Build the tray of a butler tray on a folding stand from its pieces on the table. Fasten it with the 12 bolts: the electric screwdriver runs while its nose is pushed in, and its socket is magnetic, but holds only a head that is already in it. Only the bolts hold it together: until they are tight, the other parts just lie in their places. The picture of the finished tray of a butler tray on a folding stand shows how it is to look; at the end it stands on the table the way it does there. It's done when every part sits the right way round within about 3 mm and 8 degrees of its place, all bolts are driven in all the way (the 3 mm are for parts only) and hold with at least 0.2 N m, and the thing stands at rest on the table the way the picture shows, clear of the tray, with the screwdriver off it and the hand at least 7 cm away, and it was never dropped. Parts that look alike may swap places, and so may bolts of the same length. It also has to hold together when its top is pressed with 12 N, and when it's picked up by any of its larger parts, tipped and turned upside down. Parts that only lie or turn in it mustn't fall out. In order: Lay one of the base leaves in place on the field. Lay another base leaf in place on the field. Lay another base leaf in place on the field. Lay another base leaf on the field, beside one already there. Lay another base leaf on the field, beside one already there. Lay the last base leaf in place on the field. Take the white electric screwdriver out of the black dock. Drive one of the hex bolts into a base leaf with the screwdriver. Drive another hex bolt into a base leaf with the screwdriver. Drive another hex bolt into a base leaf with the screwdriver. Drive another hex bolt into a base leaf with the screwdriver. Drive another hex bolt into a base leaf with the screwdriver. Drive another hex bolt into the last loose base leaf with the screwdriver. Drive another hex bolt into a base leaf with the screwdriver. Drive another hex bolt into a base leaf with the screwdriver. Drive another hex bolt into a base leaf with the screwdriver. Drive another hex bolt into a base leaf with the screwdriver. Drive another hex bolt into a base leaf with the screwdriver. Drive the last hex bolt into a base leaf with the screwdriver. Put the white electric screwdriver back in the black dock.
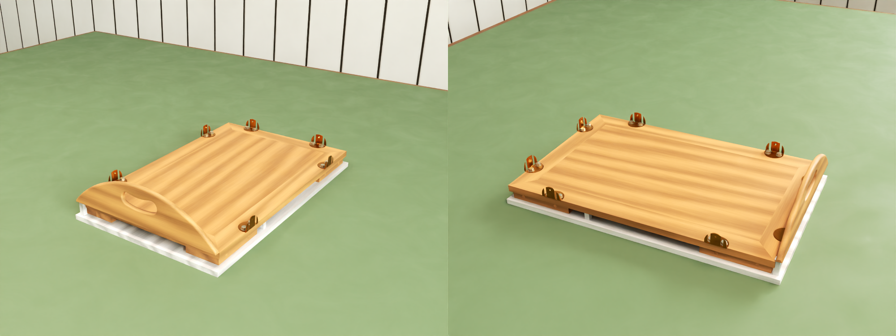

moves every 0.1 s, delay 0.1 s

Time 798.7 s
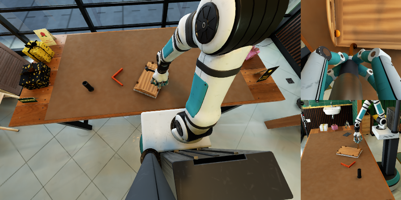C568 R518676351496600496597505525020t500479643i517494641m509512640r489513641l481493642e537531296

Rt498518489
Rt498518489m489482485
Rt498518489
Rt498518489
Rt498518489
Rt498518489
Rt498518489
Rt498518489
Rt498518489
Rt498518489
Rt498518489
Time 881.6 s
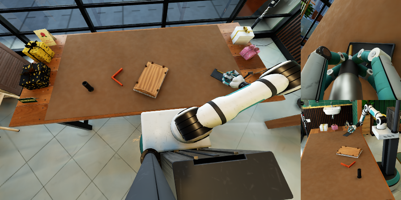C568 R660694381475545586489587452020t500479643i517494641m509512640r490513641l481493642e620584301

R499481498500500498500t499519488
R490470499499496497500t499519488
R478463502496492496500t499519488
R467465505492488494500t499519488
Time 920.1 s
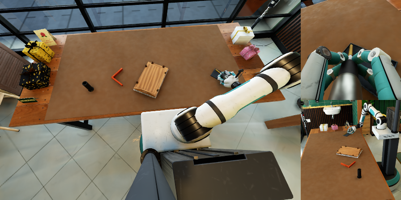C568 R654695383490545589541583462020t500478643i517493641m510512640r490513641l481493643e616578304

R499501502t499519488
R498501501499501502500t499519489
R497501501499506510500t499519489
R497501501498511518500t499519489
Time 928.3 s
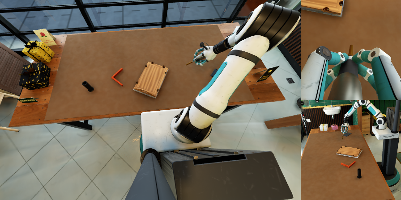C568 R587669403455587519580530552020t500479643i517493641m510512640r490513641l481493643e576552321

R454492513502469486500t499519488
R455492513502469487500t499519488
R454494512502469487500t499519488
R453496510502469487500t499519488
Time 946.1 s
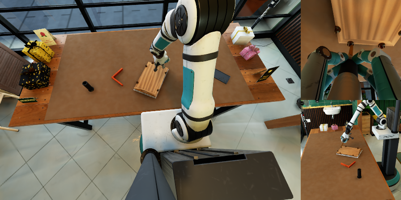C568 R526674401523590537472469591020t500478644i517494641m510512640r490513641l481493643e531540314

Rt499520487
Rt499520487
Rt499520487r510483487
Rt499520487
Rt499520487
Rt499520487
Rt499520487
Rt499520487
Rt499520487
Rt499520487
Rt499520487
Rt499520487
Rt499520487
Rt499520487
Rt499520487
Rt499520487l526504483
Rt499520487
Rt499520487
Rt499520487
Rt499520487
Rt499520487
Rt499520487
Rt499520487
R504495498500503501500t499520487
R510490497501508503500t499520487
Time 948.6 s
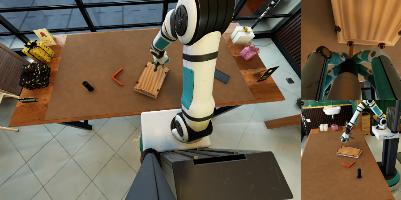C568 R526674400523590537473469591020t500478644i517493641m510512640r490513641l481493643e531540313

R520488497503516505500t499520487m488483485
R530491497503525507500t499520487
R536495497503531508500t499520487
R538496497503533509500t499520487
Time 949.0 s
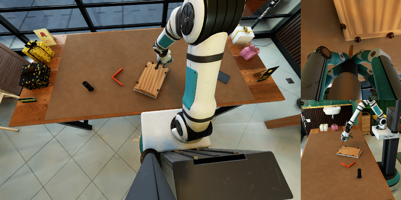C568 R536671399526591533503465594020t500478644i517493641m510512640r490513641l481493643e535538312

R538497497503533508500t499520487
R538497497503533508500t499520487
R537497497504533507500t499520487
R536496497504533507500t499520487
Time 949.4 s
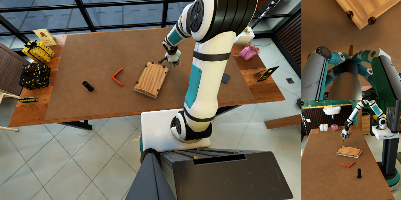C568 R552670398528593524552464577020t500478644i517493641m510512640r490513641l481493643e541538313

R536496497504532507500t499520487
R537496497504532507500t499520487
R538496496504533506500t499520487
R539496497505533506500t499520487
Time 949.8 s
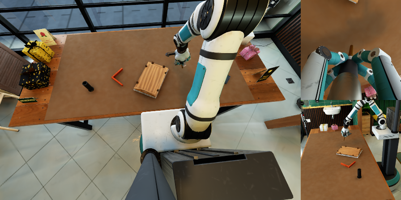C568 R570669397528595514589468534020t500478644i517493641m510512640r490513641l481493643e548539314

R539497496505533506500t499520487
R540497495505533506500t499520487
R540497494504533506500t499520487
R539497495505532505500t499520487
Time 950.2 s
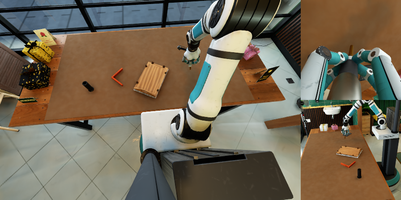C568 R585669395525596508596475490020t500478644i517493641m510512640r490513641l481493643e555540315

R539498495505532505500t499520487
R540498495505533505500t499520487
R542497496505533505500t499520487
R541497495505533505500t499520487
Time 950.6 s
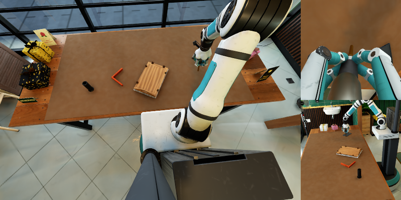C568 R604668393520598503577487438020t500478643i517493641m510512640r490513641l481493643e563543316

R541496493505533505500t499520487
R542496492505532505500t499520487
R542496491506532505500t499520487
R541496490506533505500t499520487
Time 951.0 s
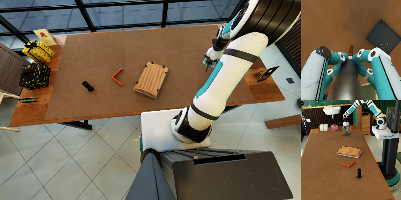C568 R620668390514599503544496410020t500478643i517493641m510512640r490513641l481493643e573546316

R542497489505533505500t499520487
R545499489505533505500t499520487
R546502488505532506500t499520487
R545505487505532506500t499520487
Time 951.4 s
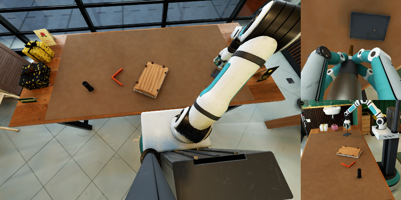C568 R639668386507600505494505400020t500478643i517493641m510512640r490513641l481493643e583551315

R537509488504527505500t499520487
R526512492502518504500t499520487
R515513496501510502500t499520487
R505512499500504501500t499520487
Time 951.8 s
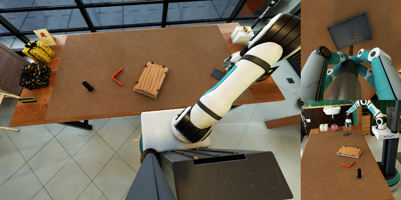C568 R653673382502600508460508409020t500478643i517493641m510512640r490513641l481493643e592557315

R500508499t499520487
Rt499520487
R499498499t499520487
Rt499520487
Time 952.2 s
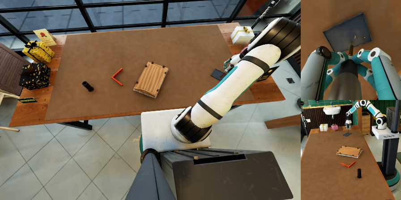C568 R654676382501600507458507409020t500478643i517493641m510512640r490513641l481493643e593559316

Rt499520487
R499498499500500500500t499520487
Rt499520487
Rt499520487
Rt499520487
Rt499520487
Rt499520487
Rt499520487
Rt499520487
Rt499520487
Rt499520487
Rt499520487
Rt499520487
Rt499520487r510483488
Rt499520487
Rt499520487
Rt499520487
Rt499520487
Rt499520487
Rt499520487
Rt499520487
Rt499520487
Rt499520487
Rt499520487i476505483
Rt499520487
Rt499520487
Rt499520487
Rt499520487
Rt499520487
Rt499520487
Rt499520487
Rt499520487
Rt499520487
Rt499520487
Rt499520487
R500499500t499520487
R502502501t499520487
R503505501t499520487
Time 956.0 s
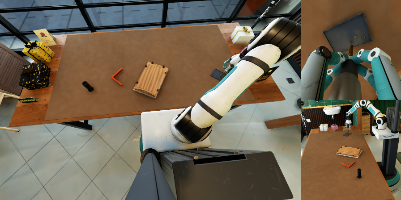C568 R654677382501600507458507409020t500478643i517493641m510512640r490513642l481493643e593560316

R501505501t499520487
R499504500t499520487
R498502499t499520487
R499501499t499520487
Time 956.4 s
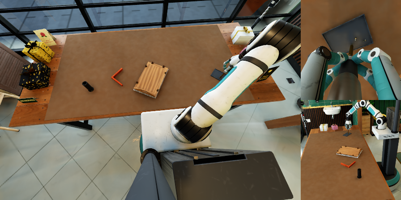C568 R655680383501600507458507409020t500478643i517493641m510512640r490513642l481493643e594561317

R499500500t499520487
Rt499520487
Rt499520487
R500498501500494500500t499520487
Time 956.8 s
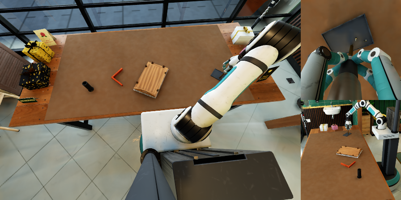C568 R655680383501600507458507409020t500478643i517493641m510512640r490513642l481493643e594562317

R500498506500484501500t499520487
R499499510500477501500t499520487
R498498511501475500500t499520487
R498498511501475500500t499520487
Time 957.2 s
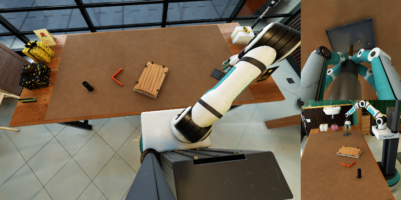C568 R655681386498600507482507402020t500478643i517493641m510512640r490513642l481493643e595565319

R498498511500475500500t499520487
R498499511500475500500t499520487
R498499511501475500500t499520487
R499499512501475500500t499520487
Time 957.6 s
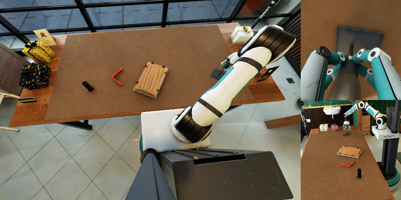C568 R654681392495600506521507402020t500478643i517493641m510512640r490513642l481493643e596569322

R500499513500475499500t499520487
R499499513500475499500t499520487
R498500513500475500500t499520487
R498500513501475500500t499520487
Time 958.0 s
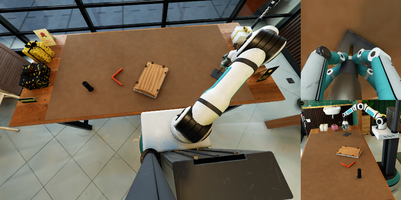C568 R654681398494600504556507417020t500478643i517493641m510512640r490513642l481493643e597575326

R499499512501475500500t499520487
R499499512500475500500t499520487
R498499512500475500500t499520487
R498499511500481500500t499520487
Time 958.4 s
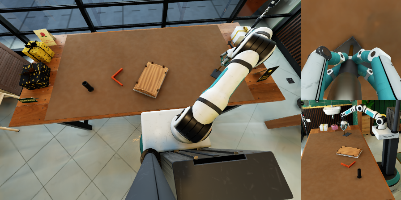C568 R654681404492600501585507449020t500478643i517493641m510512640r490513642l481493643e597582330

R498499508501491500500t499520487
R499499505501498500500t499520487r510483487
R498499503t499520487
R498499502t499520487
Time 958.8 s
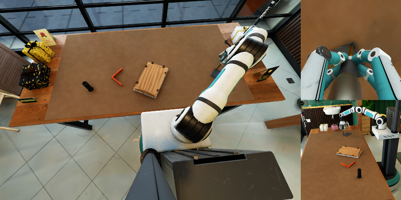C568 R654681407492600501589508456020t500478643i517493641m509512640r490513641l481493643e597586331

R499499501t499520487
R500498500t499520487
R500496499t499520487
R499494499t499520487
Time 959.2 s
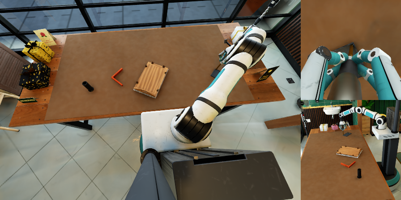C568 R653681407492600500589507456020t500478643i517493641m509512640r489513641l481493643e597586331

R499491499t499520487
R502491494504500503500t499520487
R508495487509501509500t499520487
R513500482513502513500t499520487
